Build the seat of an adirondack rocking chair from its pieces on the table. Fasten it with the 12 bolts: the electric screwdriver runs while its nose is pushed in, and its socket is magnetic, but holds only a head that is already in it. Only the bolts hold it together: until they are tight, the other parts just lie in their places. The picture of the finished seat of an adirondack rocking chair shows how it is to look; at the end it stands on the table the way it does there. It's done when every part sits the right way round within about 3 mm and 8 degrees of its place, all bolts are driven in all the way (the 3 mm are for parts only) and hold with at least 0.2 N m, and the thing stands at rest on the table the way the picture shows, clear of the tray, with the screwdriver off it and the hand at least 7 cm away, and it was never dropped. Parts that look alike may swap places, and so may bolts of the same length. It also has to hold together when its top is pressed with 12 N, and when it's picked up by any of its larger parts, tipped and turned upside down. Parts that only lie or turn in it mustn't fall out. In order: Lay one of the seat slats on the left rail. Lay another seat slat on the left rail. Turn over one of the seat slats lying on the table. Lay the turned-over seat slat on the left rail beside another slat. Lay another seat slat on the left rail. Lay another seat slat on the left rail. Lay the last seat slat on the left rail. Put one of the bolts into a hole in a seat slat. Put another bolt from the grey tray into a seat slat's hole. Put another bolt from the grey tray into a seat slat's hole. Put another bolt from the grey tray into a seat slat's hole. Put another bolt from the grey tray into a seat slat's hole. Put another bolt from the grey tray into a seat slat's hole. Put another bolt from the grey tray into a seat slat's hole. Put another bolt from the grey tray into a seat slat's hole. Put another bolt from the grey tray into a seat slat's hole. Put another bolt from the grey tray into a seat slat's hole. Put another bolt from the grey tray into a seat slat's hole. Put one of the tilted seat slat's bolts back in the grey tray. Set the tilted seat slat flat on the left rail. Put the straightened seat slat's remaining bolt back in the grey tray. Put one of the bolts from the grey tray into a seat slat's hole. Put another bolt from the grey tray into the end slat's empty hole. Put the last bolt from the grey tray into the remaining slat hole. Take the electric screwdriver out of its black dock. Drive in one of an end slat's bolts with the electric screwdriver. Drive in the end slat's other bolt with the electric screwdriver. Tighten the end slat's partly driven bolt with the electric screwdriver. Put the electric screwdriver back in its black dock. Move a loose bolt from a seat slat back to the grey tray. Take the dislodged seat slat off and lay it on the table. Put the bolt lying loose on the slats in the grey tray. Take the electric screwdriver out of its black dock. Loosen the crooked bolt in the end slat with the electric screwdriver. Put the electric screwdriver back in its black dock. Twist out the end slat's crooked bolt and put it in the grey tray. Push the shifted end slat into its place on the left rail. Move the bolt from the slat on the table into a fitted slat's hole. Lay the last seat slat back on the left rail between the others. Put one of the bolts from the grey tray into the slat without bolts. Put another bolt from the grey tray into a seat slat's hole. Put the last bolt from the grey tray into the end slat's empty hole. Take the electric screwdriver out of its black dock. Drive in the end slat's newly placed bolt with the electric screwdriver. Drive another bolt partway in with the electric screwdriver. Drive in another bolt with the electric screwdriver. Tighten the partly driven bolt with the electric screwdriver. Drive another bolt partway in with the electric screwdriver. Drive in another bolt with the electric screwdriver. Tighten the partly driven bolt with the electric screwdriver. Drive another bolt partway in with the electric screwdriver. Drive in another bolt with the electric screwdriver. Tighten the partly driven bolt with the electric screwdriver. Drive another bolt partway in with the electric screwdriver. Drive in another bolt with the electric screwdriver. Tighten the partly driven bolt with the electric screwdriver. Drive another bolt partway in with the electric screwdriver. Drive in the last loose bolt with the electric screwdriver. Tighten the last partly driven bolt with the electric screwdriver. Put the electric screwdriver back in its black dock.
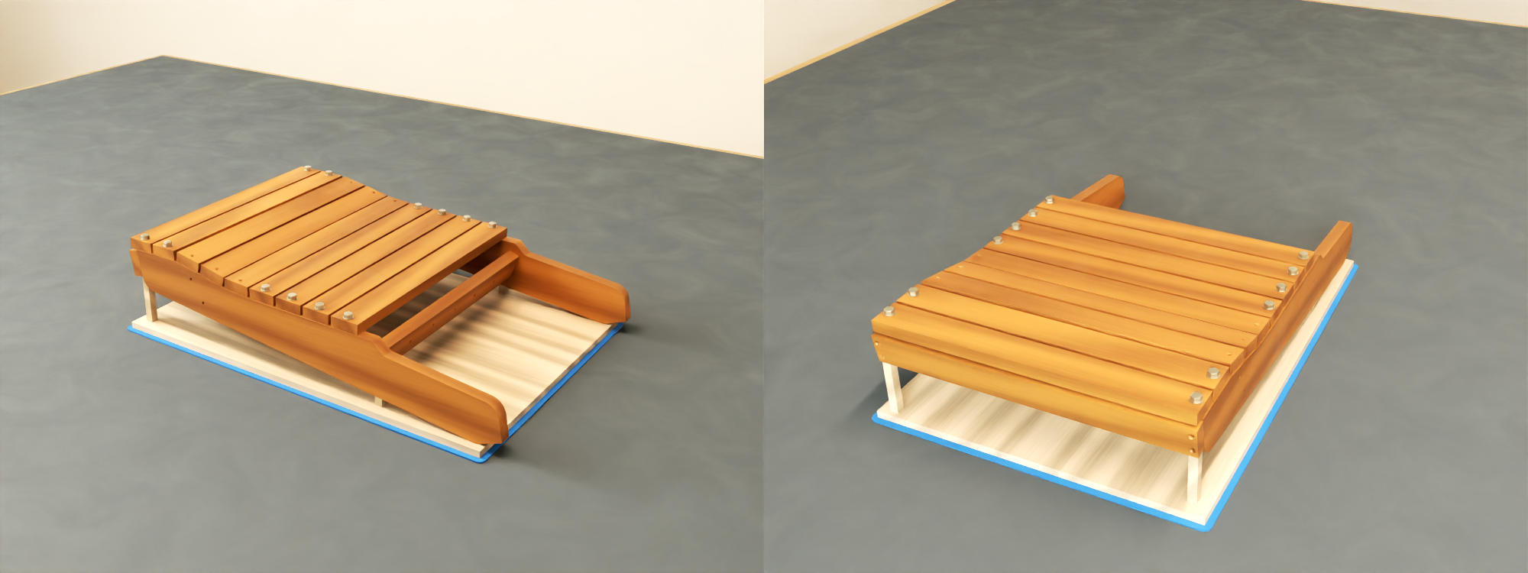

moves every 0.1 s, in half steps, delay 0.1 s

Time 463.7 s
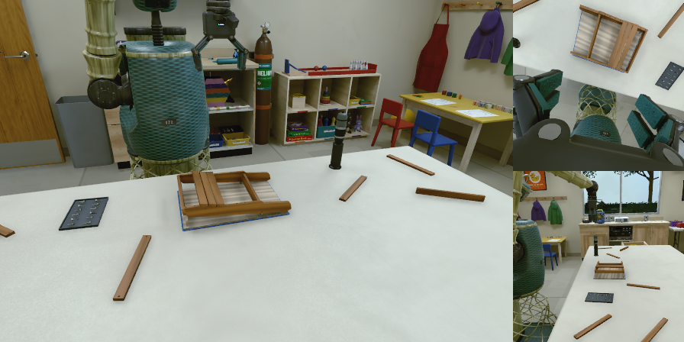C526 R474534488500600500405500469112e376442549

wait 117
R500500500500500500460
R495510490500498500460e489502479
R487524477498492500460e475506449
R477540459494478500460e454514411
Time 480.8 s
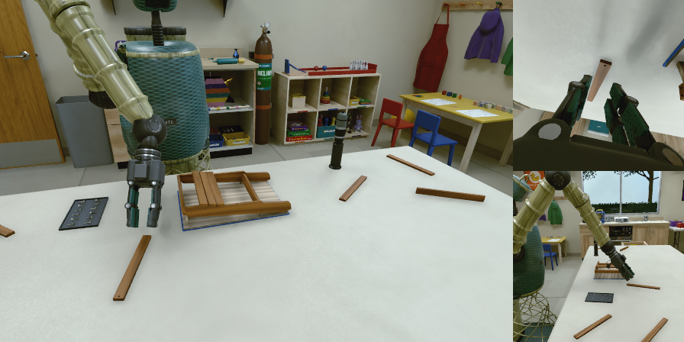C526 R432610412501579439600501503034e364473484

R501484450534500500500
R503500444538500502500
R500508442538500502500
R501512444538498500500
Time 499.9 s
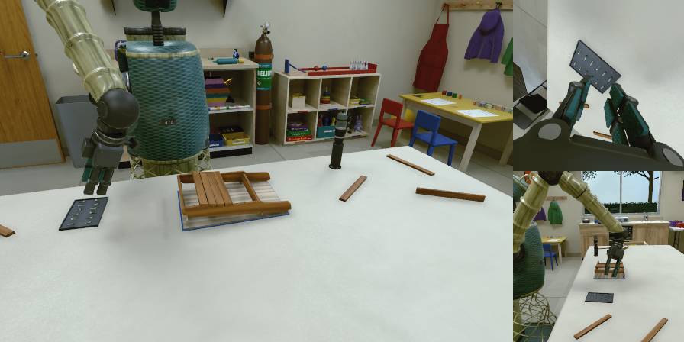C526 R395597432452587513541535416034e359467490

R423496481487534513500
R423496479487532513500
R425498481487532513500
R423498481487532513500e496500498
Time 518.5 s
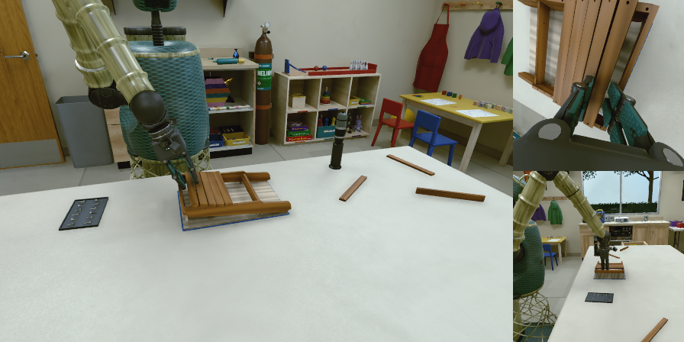C526 R451607459535593509410536474027e365462498

hold
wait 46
R500488500
R498470500
R483456489
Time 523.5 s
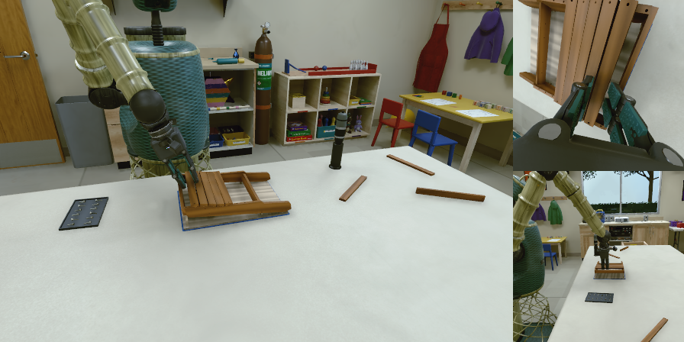C526 R450605459535593510410536474028e365461498

R460454472498496502506
R439468456496492502500
R426488444494486504500
R418504441492484506500
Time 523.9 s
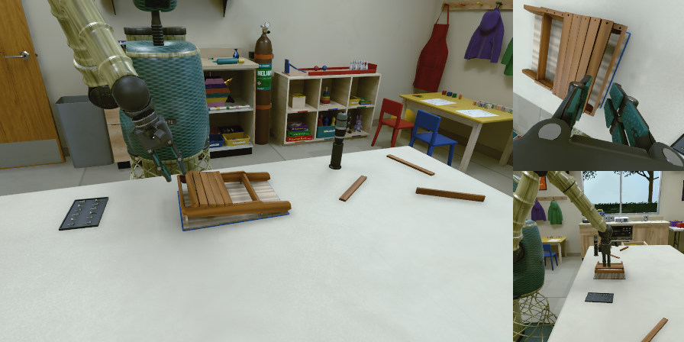C526 R441597452533594509411535469034e357458502

R418510441492482506500
R418510441492482506500
R418512439492482506500
R418512439493482508500
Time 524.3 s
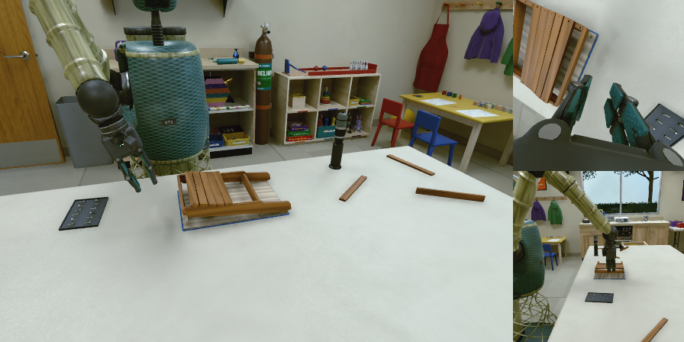C526 R423599439529596508415529456034e347460498

R418512439493482508500
R418512441493482508500
R418512439492482506500
R418510439492480506500
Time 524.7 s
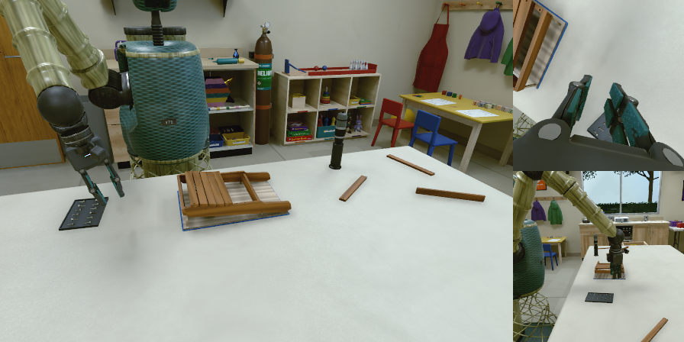C526 R405601426523597507421522444034e338464494

R418510439493480508500
R418510439493482508500
R418512439495482508500
R416512437495482508500e458530477
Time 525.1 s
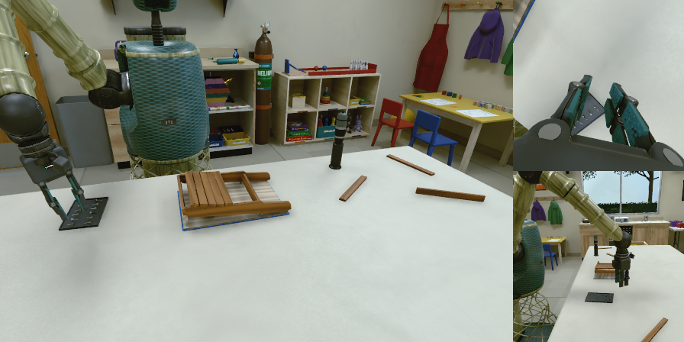C526 R387603413517598505428516432034e329469490

R416510437495480508500
R418508439495480508500
R418510439495482508500
R418510437495482508500
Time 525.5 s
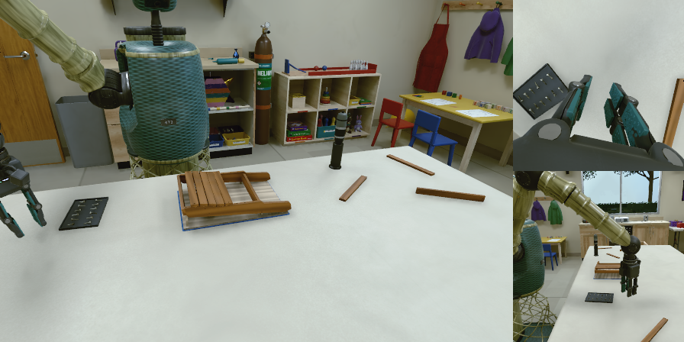C526 R371605401512599504437511423034e320476485

R418510437495482508500
R418510437497480508500
R420508439497480508500
R420510441495482508500
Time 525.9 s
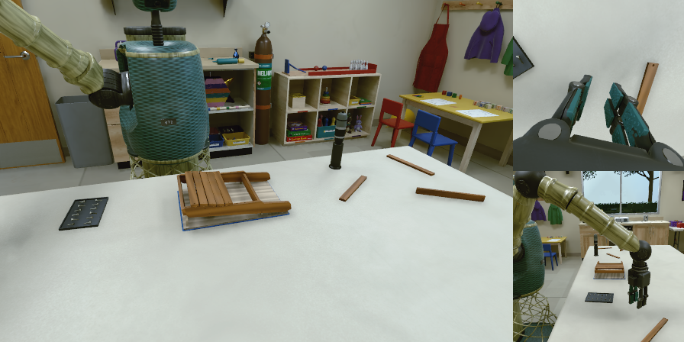C526 R352608387506600503448506415034e314483480

R420510441495482508500
R424516443496484506500
R427522446498488504500
R445532461
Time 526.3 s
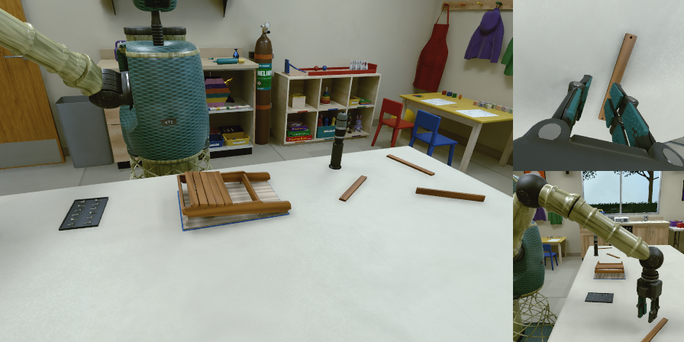C526 R333611373501600501461501408034e308492475

R473536478498498502500
R494526492
R502510500
hold
